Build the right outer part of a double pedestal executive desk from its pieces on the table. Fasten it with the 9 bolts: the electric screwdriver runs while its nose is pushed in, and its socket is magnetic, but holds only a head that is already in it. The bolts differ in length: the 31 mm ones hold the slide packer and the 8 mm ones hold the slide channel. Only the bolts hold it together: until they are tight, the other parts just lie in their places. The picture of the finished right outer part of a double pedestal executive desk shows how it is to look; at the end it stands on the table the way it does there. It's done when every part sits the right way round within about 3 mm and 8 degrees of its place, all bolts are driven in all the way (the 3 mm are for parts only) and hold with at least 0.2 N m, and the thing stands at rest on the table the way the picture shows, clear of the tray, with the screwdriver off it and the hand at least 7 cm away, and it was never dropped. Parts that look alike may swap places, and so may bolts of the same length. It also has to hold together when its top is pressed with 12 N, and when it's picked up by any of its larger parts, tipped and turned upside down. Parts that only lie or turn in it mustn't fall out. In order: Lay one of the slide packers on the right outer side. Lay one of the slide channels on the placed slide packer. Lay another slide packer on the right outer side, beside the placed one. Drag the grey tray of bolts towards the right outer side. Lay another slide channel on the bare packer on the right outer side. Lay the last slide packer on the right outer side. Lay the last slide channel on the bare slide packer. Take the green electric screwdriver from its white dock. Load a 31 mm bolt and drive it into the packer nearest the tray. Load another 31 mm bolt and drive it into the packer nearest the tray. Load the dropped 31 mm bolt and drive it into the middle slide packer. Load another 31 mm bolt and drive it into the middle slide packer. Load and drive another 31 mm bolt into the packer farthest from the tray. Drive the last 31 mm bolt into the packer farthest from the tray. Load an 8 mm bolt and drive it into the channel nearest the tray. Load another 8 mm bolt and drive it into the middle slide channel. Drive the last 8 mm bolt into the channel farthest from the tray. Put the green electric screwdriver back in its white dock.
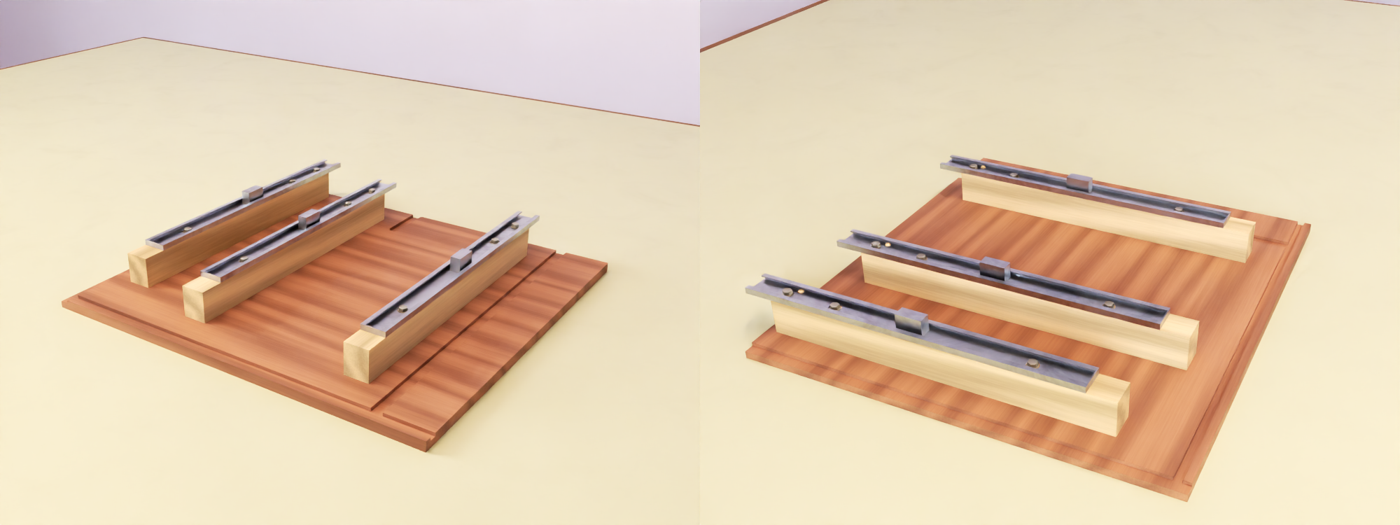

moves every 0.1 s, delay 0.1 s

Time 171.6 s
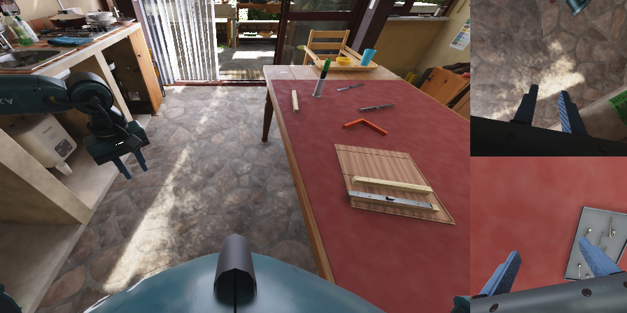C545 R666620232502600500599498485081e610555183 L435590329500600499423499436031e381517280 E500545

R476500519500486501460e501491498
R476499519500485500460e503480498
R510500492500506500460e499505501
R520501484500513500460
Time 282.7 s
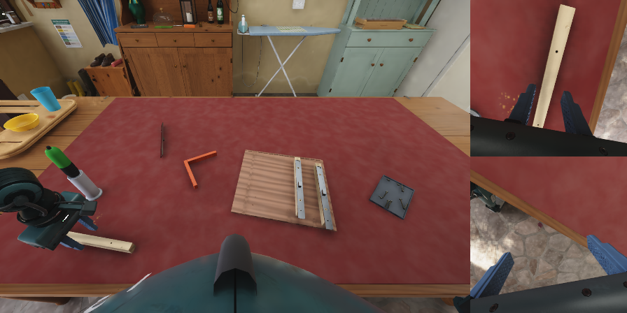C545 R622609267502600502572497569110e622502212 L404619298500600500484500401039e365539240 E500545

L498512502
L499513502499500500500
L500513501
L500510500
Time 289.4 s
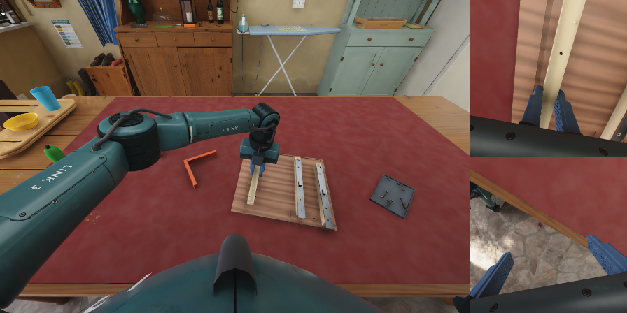C545 R622609267502600502572497569110e621501212 L520618351500600499598500478018e458551312 E500545

L502507502
L501505501
L500503500
hold
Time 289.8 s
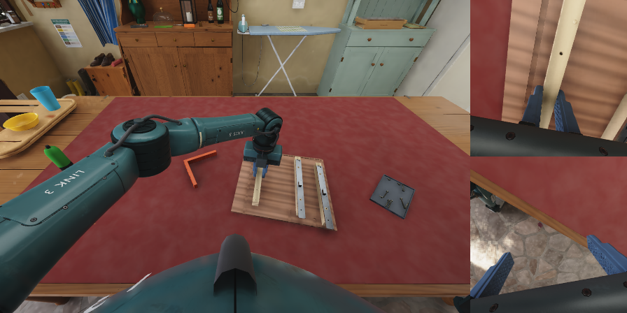C545 R622609267502600502572497569110e621501212 L521621352500600500598500480018e460552311 E500545

hold
hold
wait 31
L499502500
L498503500499500499500
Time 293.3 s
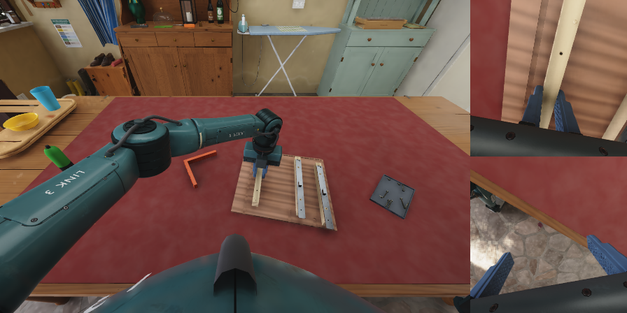C545 R622609267502600502572497569110e621501212 L521621352500600500598500480018e460552311 E500545

L499503500
L500502500
hold
hold
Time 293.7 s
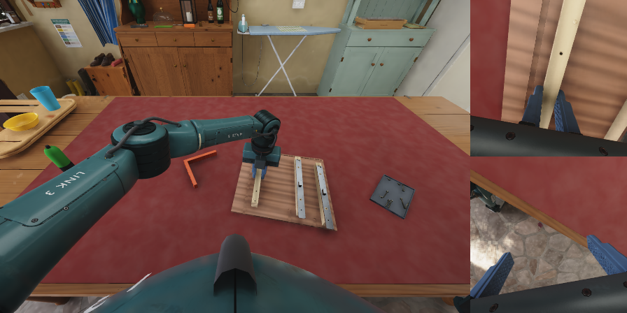C545 R622609267502600502572497569110e621501212 L521623352501600499598499480018e459553311 E500545

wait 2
L500500500
L500502500
L500504500
L500505500
L500505500
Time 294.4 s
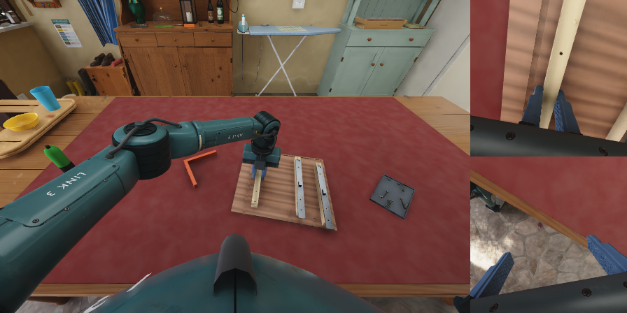C545 R622609267502600502572497569110e621501212 L521624352501600499598499480018e460553311 E500545

L500505500
hold
L499505500
hold
hold
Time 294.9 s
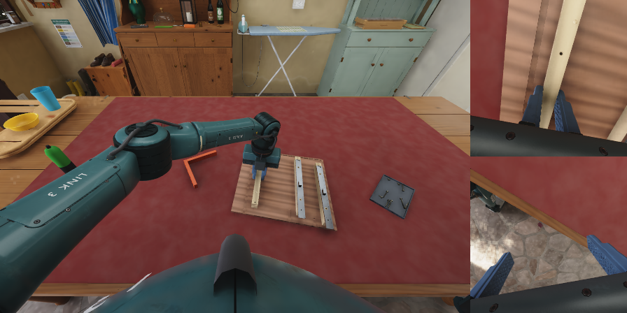C545 R622609267502600502572497569110e621501212 L521624353501600500598499480018e460553311 E500545

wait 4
L499504500
L499502500500500500515
L499502500500500500513
hold
hold
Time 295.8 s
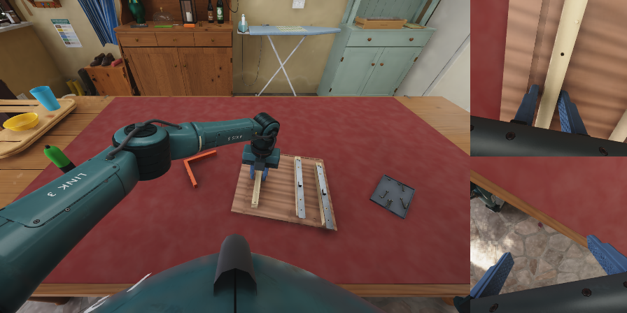C545 R622608267502600502572497569110e621501212 L520624352501600500598499480031e459554311 E500545

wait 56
L500499500
L500497500
L500494500
L499489500
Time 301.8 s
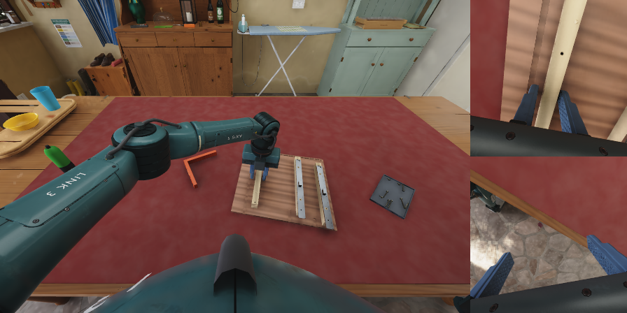C545 R622609267502600502572497569110e621501212 L520623352501600500598499480031e459553311 E500545

L497483502
L490478505501499501500
L483476508502497501504
L475477512502496500500
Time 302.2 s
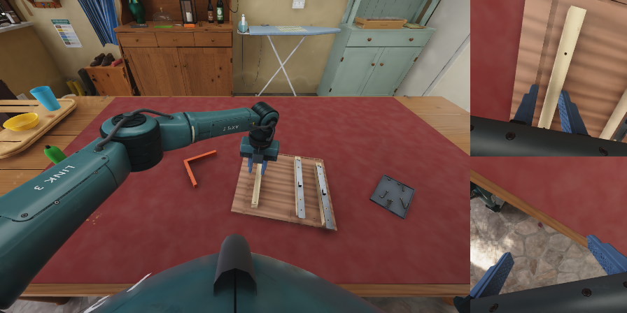C545 R622609267502600502572497569110e621501212 L516614354500600501598500482032e454548313 E500545

L468480515503495501500
L462484517503495501500
L459488518504495501500
L458491518504494501500
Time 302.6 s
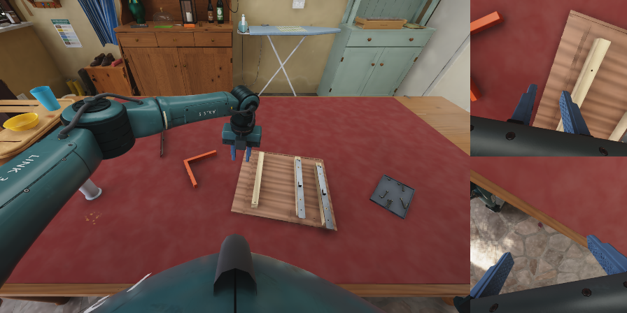C545 R622609267502600502572497569110e621501212 L500607362499600507599502490035e440543314 E500545

L457493517504494501500
L457495518503494500503
L457496519503494500500
L457497520504495501500
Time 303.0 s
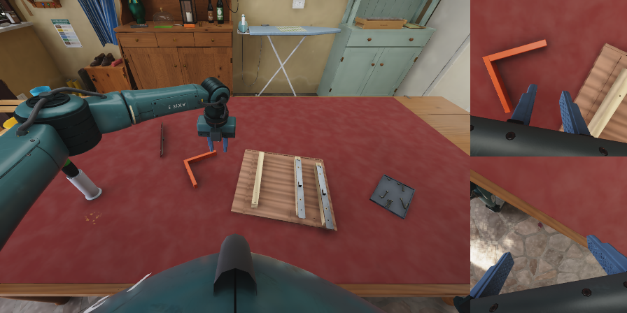C545 R622609267502600502572497569110e621501212 L481604370498599512600502499035e427541313 E500545

L457498519504495501500
L456500519504494500503
L456501519504494500503
L457502519504494500496e482498494
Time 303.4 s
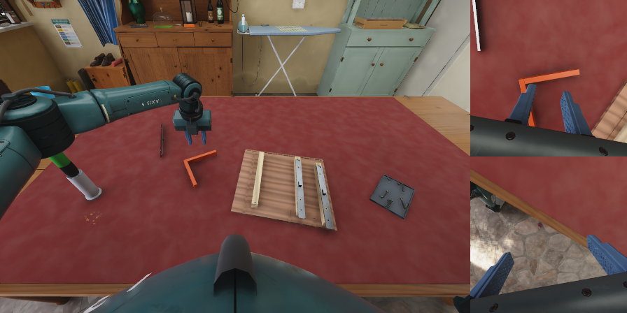C545 R622609267502600502572497569110e621501212 L462604378496598518600503508038e417541310 E500545

Re501498502 L458503519505495500500
L457504519505495500500e487502494
Re503498503 L457506519504494500500
L458512517504494500500e492509496
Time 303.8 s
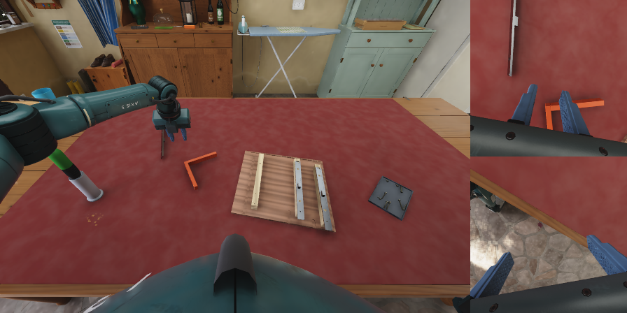C545 R622611267502600502572497569110e622502213 L443608387494597524599502517034e411544308 E500545

Re497503497 L460512517504495500500
L465512516504495500500e499507499
L472518514503496500500
L481516512503498500500
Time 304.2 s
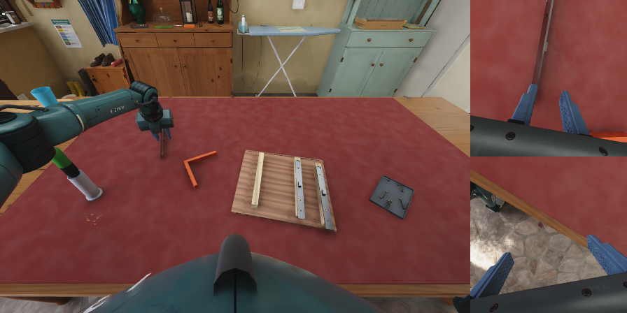C545 R622610267502600502572497569110e622502213 L427613394493596528597500524034e411547307 E500545

L488518508
L495513505501499500500
L498508503
L500504501
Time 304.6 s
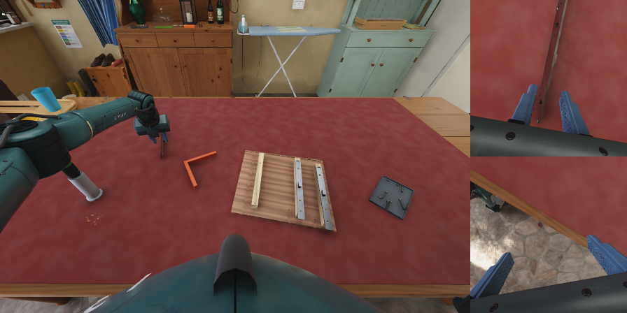C545 R622610267502600502572497569110e622502213 L424619396493595530597500525034e415550308 E500545

L500502500
hold
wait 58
L500499500
L501497500
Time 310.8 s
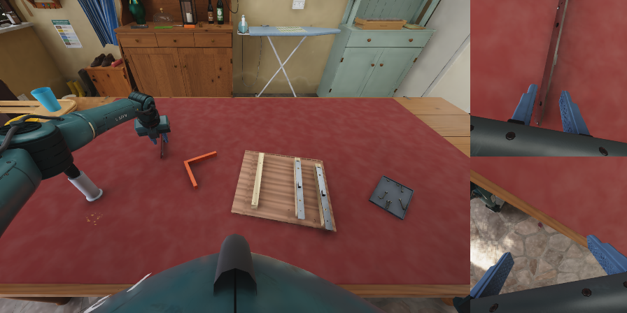C545 R622610267502600502572497569110e622502213 L424620396493595530597500525034e415551308 E500545

L500494499501500501500
L499493499503500501500
L498493500505500501500
L497496501506499502500
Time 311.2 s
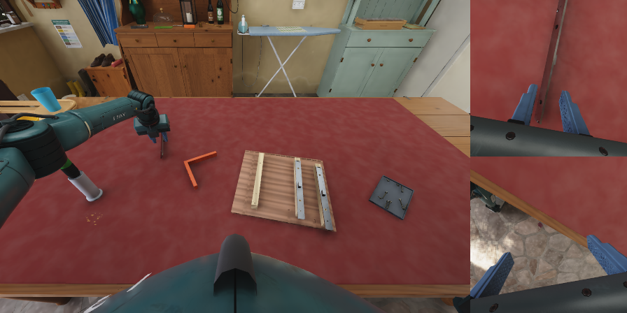C545 R622610267502600502572497569110e622502213 L424617396492594533597500525034e410549307 E500545

L497499502506499502500
L497503503506500501500
L497506504504500501500
L499506503502500500500
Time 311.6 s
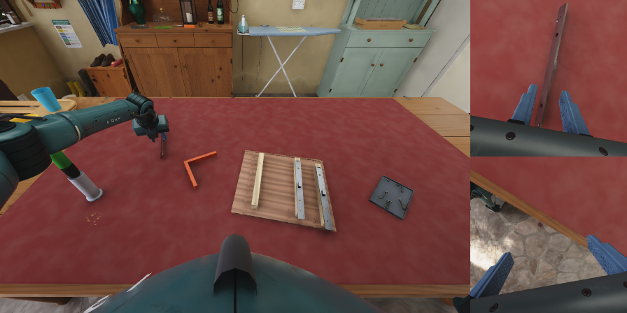C545 R622610267502600502572497569110e622502213 L422617397489591541597500526034e407549305 E500545

L500504501
L499502500
hold
hold
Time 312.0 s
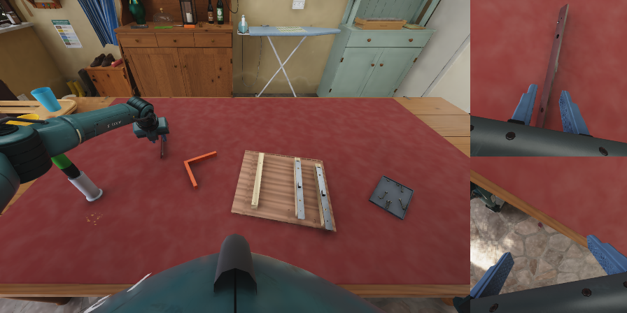C545 R622610267502600502572497569110e622502213 L422619398489590542597500526034e408550305 E500545

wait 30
L500501500
L500503500
L500507500500500501500
L500512500
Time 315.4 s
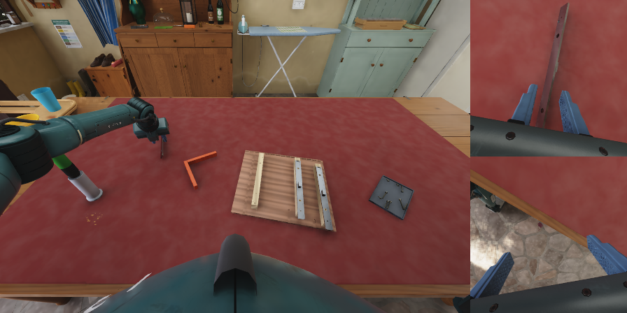C545 R622610267502600502572497569110e622502213 L422620398489590542597500526034e408551305 E500545

L500514500
L500513500
L500511500
L500508500
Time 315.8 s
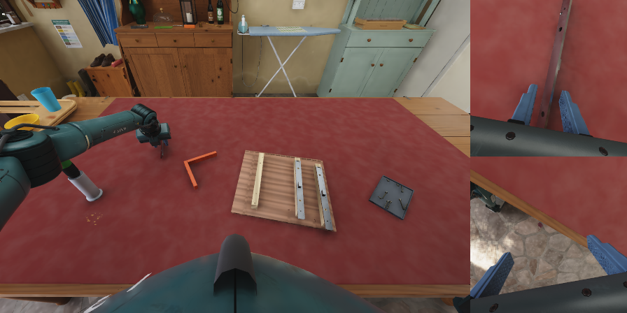C545 R622610267502600502572497569110e622502213 L422626398488590542597500526034e410554306 E500545

L500504500
L500502500
hold
hold
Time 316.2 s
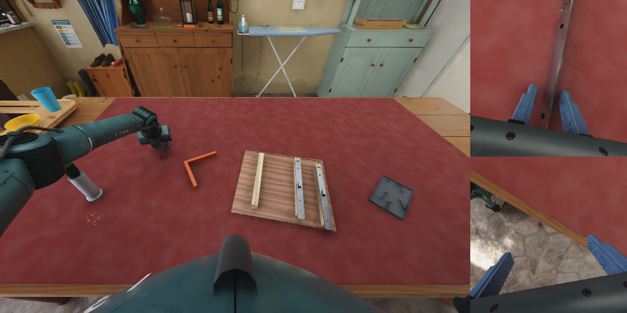C545 R622610267502600502572497569110e622502213 L422627398488590542597500526034e411555306 E500545

L500500500501500500466
hold
hold
hold
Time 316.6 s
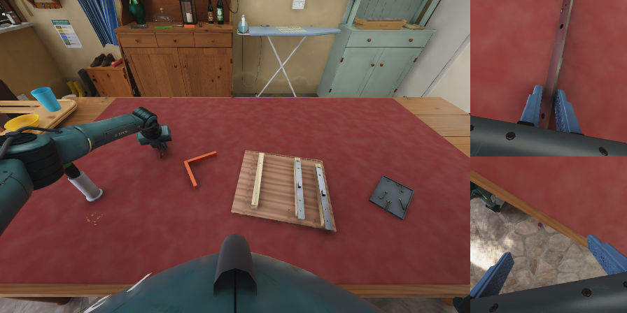C545 R622610267502600502572497569110e622502213 L422627398488590543597500526012e410554305 E500545

hold
hold
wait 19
R500500501 L500499500
R499499505501499500500 L500497500
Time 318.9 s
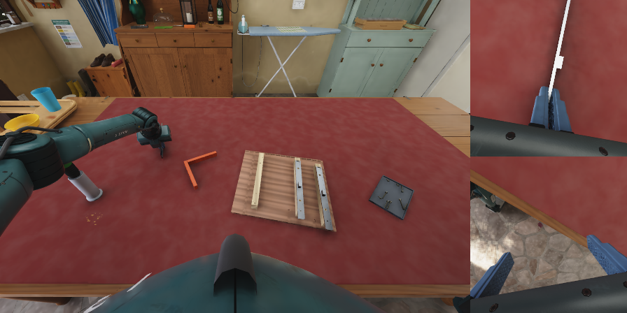C545 R622610267502600502572497569110e622502213 L422627398488590542597500526004e410554305 E500545

R497498512501498500500 L500492500499500500500
R493497522502496501500 L501486499499501500500
R490496530504494501500 L503480496498503499500
R485494538505492501500 L506476490495507498500
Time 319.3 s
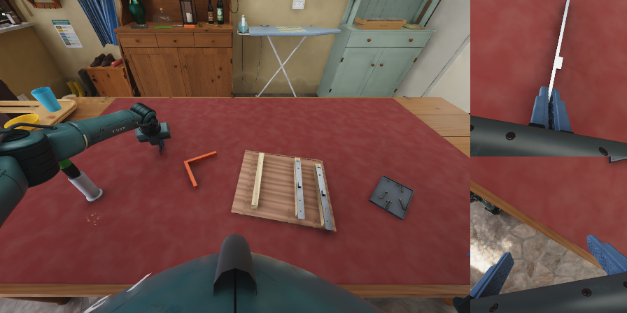C545 R619609276500600506568495574110e625505216 L423621397490591541597500524004e408551305 E500545

R480493542505492502486 L510473483491512497500
R476493541506492502500e512525515 L516474475488517494500
R473492539506491501460 L520476468486521492500
R469490537506491500463 L522478464485523491500
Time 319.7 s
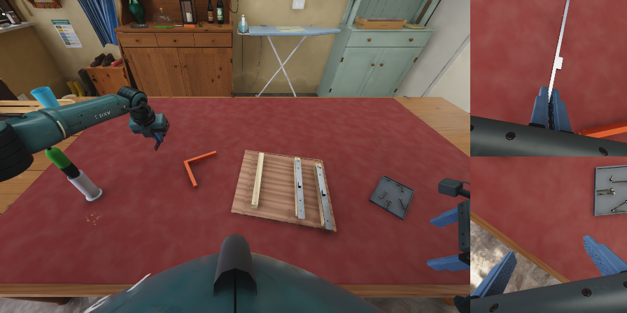C545 R609605294497599514557490581092e630515223 L429610386505596526600494500004e401545302 E500545

R467490535507491501460 L524480462485524490500
R465491532507491501460 L526483460487525488500
R463491530506491500460 L526482459488525486500e490497494
R462490528506492500465e505537529 L525483458489525484500
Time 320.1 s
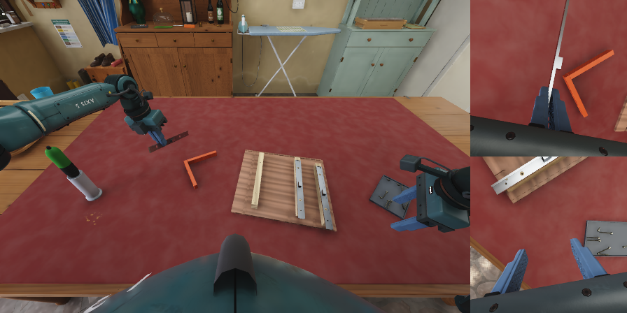C545 R593599309494597523546482587056e634528234 L439600369527596500591475467004e396542299 E500545

R461490527506492500500 L526483458491524483500e492503493
R460490526507491500500e497535535 L526483458492523482500
R459492524507491500500 L525486459493522481500
R458491522507492500500 L524484460494521480500
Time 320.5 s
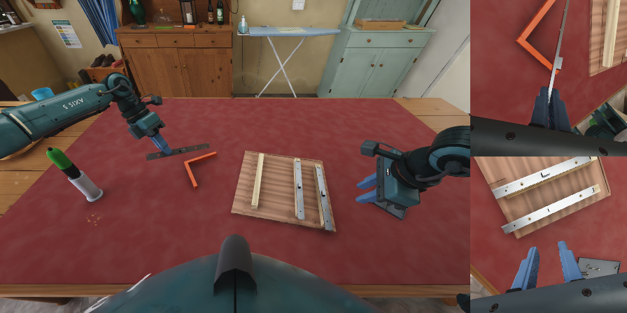C545 R576597320490595531534474590030e633546249 L450595351547585476565448444004e392547296 E500545

R457489522507492499500 L523482461495520479500
R456491520507492499500e480529543 L520485466496516481500
R456492519507492499500 L517488472497513484500e496507495
R455491517507491499500 L512491480498509488500
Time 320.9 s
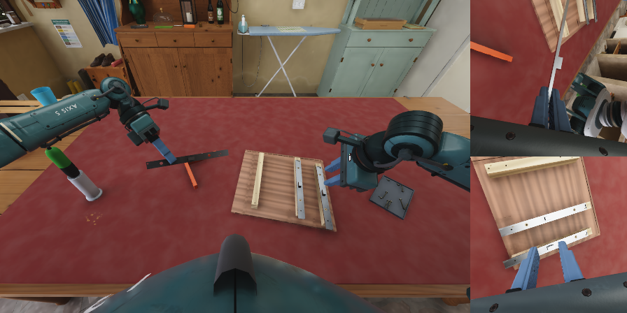C545 R556592330487591540523464590030e624560268 L459587336560568458532431435004e390550293 E500545

R454490515507491499500 L507494488499505492500
R454491513507492498500 L503498495
R454490511507493498500 L501500499500501499500
R454490510507493498500
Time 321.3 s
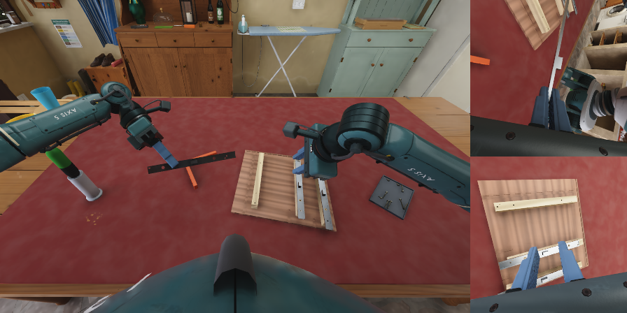C545 R536588336484587547511454588030e610566285 L461586333562563454524429434004e389551292 E500545

R454491509507492498500
R454491506507492498500
R454491503507493498500
R453491501507493498500
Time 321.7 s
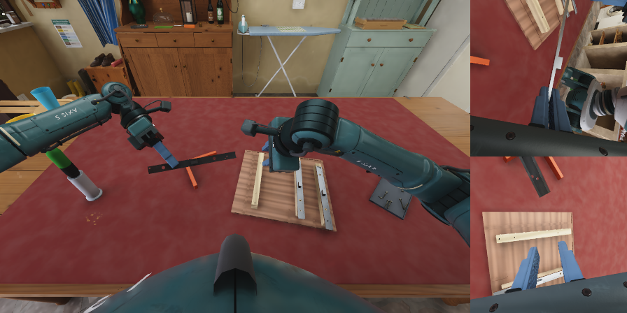C545 R515584339482582554499445583030e594567298 L461586333562563454524429434004e390551292 E500545

R453491499507493498500
R453491495508492498500e464488521
R454492492508492497500e466479520
R456492489507493497500e465473518 L500499500
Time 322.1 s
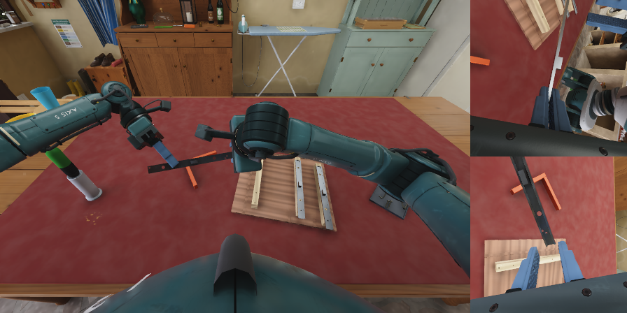C545 R494579337479576561487436576030e577561307 L461586333562563454524429434004e390551292 E500545

R459492485507494497500e466470516
R465494484506494497500e469474512
R471495485505495498500e473478508
R480497488504497499500e481483504
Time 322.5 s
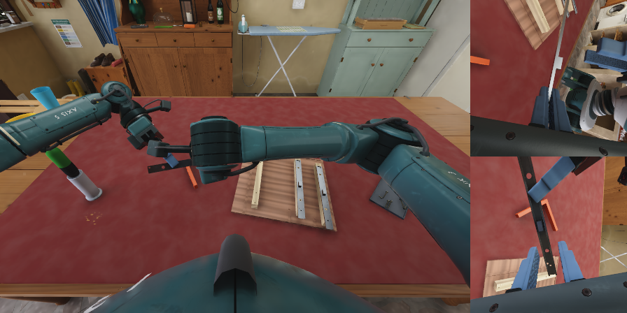C545 R478576330476571566478430568030e563549313 L461586333562563454524429434004e390551292 E500545

R489498493502498499500
R495499497e496494501
hold
hold
